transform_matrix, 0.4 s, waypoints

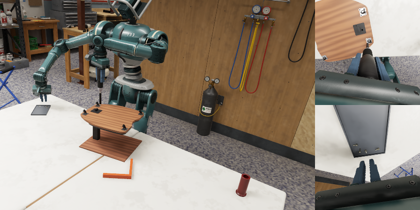R 414 -438 51, -25 -26 -93, 73 -68 0, 12. L 430 97 344, 0 0 -100, -27 -96 0, 35. Base. Camera 1405 1003 808, -80 -44 -41, -52 85 10
right matrix: 0.638 0.729 -0.248 0.414 0.682 -0.684 -0.259 -0.438 -0.358 -0.004 -0.934 0.051; gripper: 0.012
left matrix: 0.962 -0.273 0.000 0.430 -0.273 -0.962 0.003 0.097 -0.001 -0.003 -1.000 0.344; gripper: 0.035
base: 0.000 0.000 0.000

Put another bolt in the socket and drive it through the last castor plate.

left matrix: 0.962 -0.272 0.000 0.432 -0.272 -0.962 0.004 0.097 -0.001 -0.003 -1.000 0.343; gripper: 0.020
